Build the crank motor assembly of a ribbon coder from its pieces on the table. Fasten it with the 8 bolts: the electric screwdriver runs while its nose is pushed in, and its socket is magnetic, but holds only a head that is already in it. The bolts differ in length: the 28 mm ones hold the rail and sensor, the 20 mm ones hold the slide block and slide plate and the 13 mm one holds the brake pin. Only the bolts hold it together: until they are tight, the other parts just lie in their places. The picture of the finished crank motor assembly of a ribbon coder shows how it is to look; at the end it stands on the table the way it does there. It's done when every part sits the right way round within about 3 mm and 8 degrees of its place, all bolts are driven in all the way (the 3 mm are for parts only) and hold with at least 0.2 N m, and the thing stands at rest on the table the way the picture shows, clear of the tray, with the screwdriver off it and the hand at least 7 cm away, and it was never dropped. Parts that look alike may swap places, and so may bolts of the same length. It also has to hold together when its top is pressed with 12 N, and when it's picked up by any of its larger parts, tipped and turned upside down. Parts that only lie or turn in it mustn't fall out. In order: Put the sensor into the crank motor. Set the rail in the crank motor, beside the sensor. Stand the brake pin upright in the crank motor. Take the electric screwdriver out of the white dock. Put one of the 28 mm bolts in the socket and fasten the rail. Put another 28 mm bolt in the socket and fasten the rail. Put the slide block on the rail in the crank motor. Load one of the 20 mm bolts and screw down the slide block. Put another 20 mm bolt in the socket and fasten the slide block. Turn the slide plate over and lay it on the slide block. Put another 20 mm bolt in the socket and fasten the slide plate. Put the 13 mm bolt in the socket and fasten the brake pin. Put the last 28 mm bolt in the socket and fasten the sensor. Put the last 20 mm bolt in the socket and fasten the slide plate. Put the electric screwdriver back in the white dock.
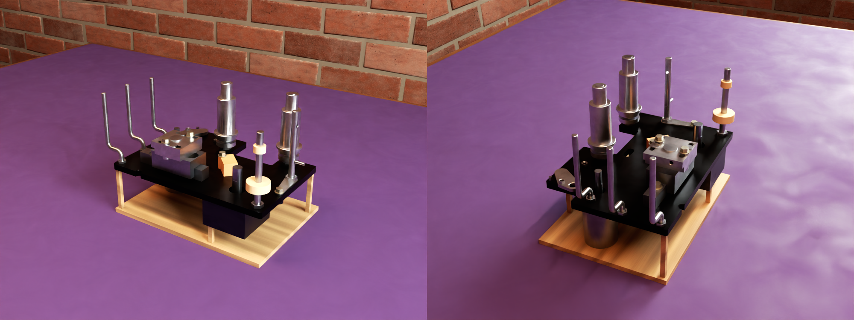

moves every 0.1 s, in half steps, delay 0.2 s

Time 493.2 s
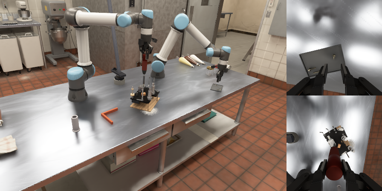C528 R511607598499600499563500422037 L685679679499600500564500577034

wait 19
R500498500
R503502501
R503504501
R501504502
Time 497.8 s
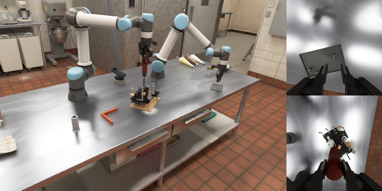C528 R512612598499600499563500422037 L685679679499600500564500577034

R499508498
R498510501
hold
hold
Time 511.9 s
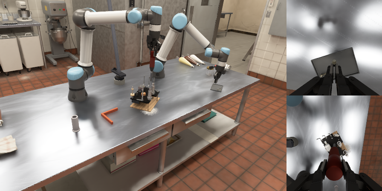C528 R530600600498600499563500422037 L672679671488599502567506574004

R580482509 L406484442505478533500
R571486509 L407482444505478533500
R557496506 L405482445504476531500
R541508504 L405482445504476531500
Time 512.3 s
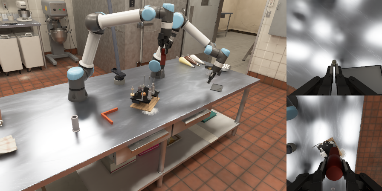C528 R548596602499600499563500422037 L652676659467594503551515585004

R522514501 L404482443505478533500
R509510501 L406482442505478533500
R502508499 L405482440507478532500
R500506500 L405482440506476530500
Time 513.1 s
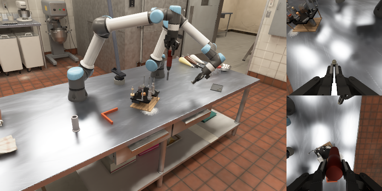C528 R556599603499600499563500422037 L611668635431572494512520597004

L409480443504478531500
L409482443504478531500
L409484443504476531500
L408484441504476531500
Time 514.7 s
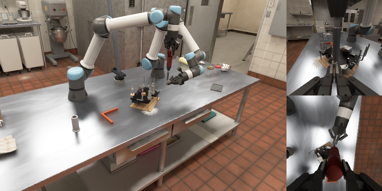C528 R556599603499600499563500422037 L557657602411526462460499592004

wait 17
R499498498
R496502495
R492504492
R493504494
R497504497
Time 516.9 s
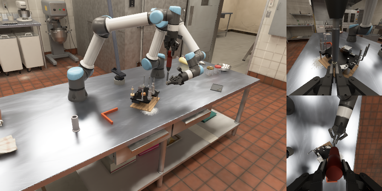C528 R555600602499600499563500422037 L557657602411526462460499592004

R499504498
R500502500500504500500
R500500500500518500500
R500500500500532500500
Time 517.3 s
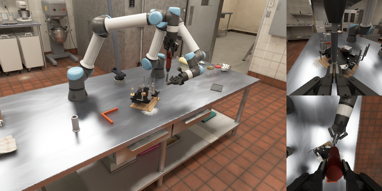C528 R555601601499600499562500421037 L557657602411526462461499592004

R500500500500536500500
R500500500500538500500
R500500500500538500500
R501500502500538500500
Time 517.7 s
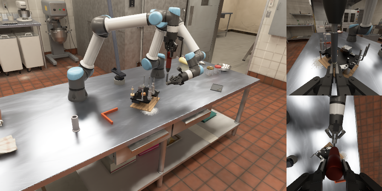C528 R555601601499600499539500408037 L557657602411526462461499592004

R503500501500538500500
R503498501500538500500
R500496500500538500500
R500494500499538498500
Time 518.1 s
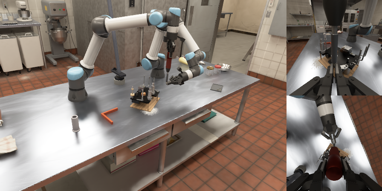C528 R555602601498600499511499401037 L557657602411526462461499592004

R500494500499538498500
R502496499500538500500
R502496499500538500500
R500496500499536498500
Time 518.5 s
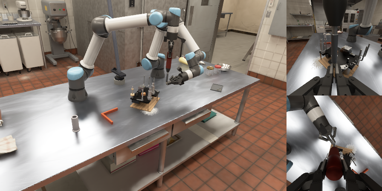C528 R555602601498600499485499401037 L557657602411526462460499592004

R500496500499538498500
R500496500500538500500
R500496500500538500500
R500494500499534498500
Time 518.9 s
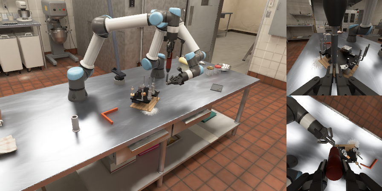C528 R555602601498600499454499411037 L557657602411526462461499592004

R500496500500520500500
R500498500
hold
R500498500
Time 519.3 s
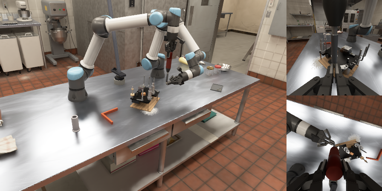C528 R555602601498600500440499420037 L557657602411526462461499592004

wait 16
L500500500500500500514
L500500500500500500512
R500498500
hold
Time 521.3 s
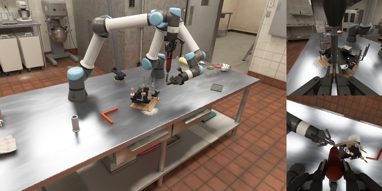C528 R555602601498600500441499420037 L557657602411526462461500592016

hold
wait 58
R497496499 L503500501
R485488491 L517498508
R471478482 L538498517500500500516
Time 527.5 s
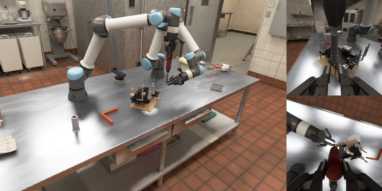C528 R555602601498600500441499420037 L557657602411526462461499592018

R453466470 L551500524496506495500
R435458460 L557504526490512491500
R423454452 L559508527486518487500
R416462451 L559510527484524483500
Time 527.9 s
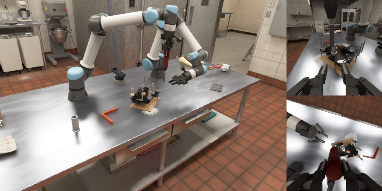C528 R545596595498600500441499420037 L568657607411528464464505593034

R413480450 L557510528482526479500
R413498448 L558512530482526479500
R415522449 L558512530482526479500
R421540453 L557512528482526479500
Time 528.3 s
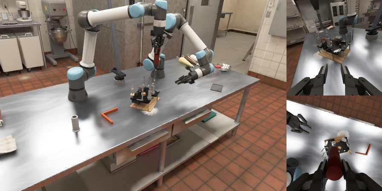C528 R526592584499600500441499420037 L581659613410536476483521596034

R427554457 L557512528482526479500
R433558459 L557514528482526479500
R441556464 L559512527482526479500
R450550469 L559512527481526480500
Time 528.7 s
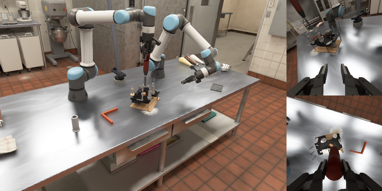C528 R510603574499600500441499420037 L593662619413547486504535594034

R466542477 L559512527481526480500
R480534484 L559512527482526479500
R490528491 L560510529482526477500
R495524498 L560510529482526477500
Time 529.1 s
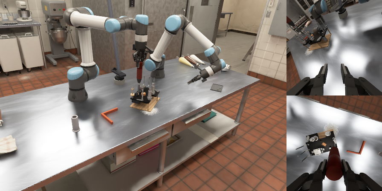C528 R502614569498600500440499420037 L606664625419558494527546585034

R497518499 L560512529482526479500
R500512500 L559512527482526479500
R500508500 L559512527482526477500
R501506502 L557512528482526477500
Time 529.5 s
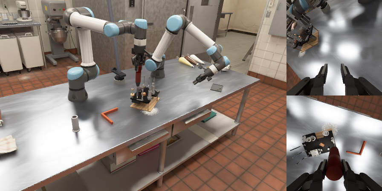C528 R501618568498600500440499420037 L619667632428570500550551570034

R501502502 L559512527482524479500
R501500502 L561510526482524479500
L561510526482526479500
L560512524482526477500
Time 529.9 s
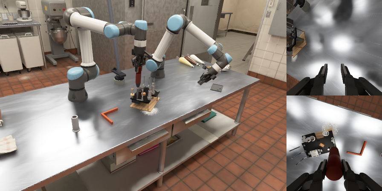C528 R501620568498600500440499420037 L633669638440580501569551552034

L560512524482524477500
L561510526482524479500
L560510529482524479500
L559510527480524478500
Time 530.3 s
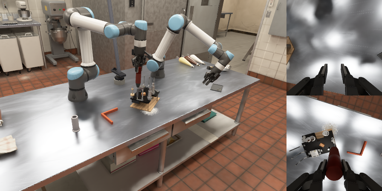C528 R501620568498600500441499420037 L644671643451587500582546533034

L561510526480526478500
L561508526482526477500
L557510526482524477500
L557510526482524479500
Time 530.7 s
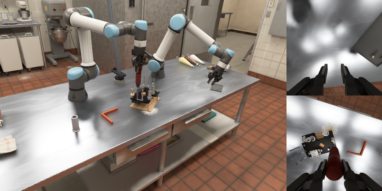C528 R501620568498600500440499420037 L659674649466594494594534508034

L557512526482524479500
L559512527480524478500
L558510525481522480500
L558510525482522479500
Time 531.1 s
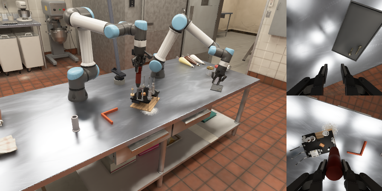C528 R501620568498600500441499420037 L672676655479597485597519486034

L551508522486520482500
L540508518487516486500
L528506510491512489500
L518504507494508492500
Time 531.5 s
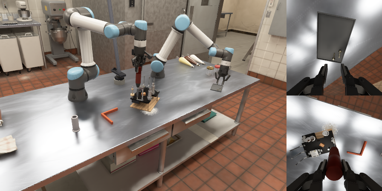C528 R501620568498600500441499420037 L683678660488596477595505470034

L510502502
hold
L500500500
hold
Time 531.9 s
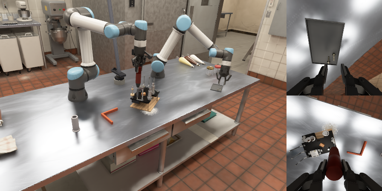C528 R501620568498600500441499420037 L686679661491596474594500467034

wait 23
R499498498
R499500498
R499502498
R499504498
R499504498
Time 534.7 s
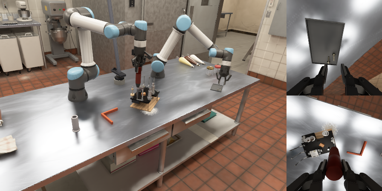C528 R501620568498600500441499420037 L686679661491596474594500467034

R500502500
hold
hold
R500498500
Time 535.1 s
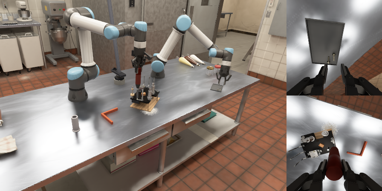C528 R501621568498600500441499420037 L686679661491596474594500467034

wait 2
R500500500
R498504501
R498508501
R500510500
R500512500
R500512500
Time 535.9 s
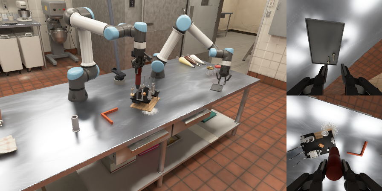C528 R501623568498600500441499420037 L686679661491596474594500467034

hold
R500508500
hold
R500510500
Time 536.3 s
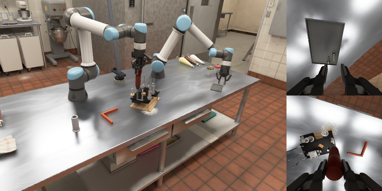C528 R501624568498600500441499420037 L686679661491596474594500467034

hold
hold
hold
R500510500
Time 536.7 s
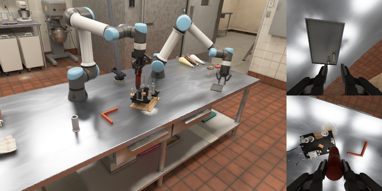C528 R501624568498600500441499420037 L686679661491596474594500467034

hold
hold
R498510501
hold
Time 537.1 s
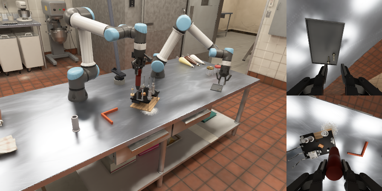C528 R501624568498600500441499420037 L686679661491596474594500467034

hold
R500510500
hold
R500510500
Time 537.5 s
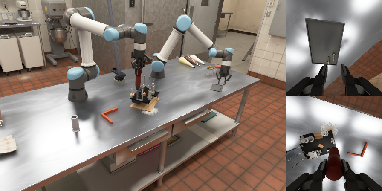C528 R501624568498600500441499420037 L686679661491596474594500467034

hold
hold
R498510501
hold
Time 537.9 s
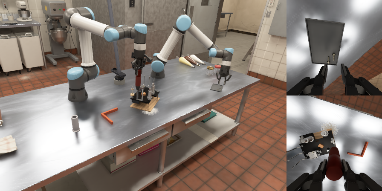C528 R501625568498600500441499420037 L686679661491596474594500467034

R500510500
R500510500
hold
hold
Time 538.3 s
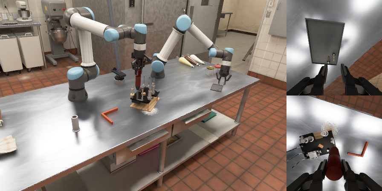C528 R501625568498600500441499419037 L686679661491596474594500467034

hold
hold
R500512500
hold
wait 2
